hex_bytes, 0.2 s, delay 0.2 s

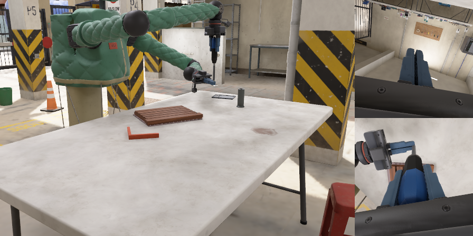R 202 116 1818, 1 100 0, 66 0 -75, 31. L 198 302 1826, 57 14 -81, 81 0 58, 2. Base. Camera 470, 0 27 96, 100 0 0

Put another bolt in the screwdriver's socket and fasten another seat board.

8068038057FA7F4413FFF7FC8047FD800800800FFF800800800
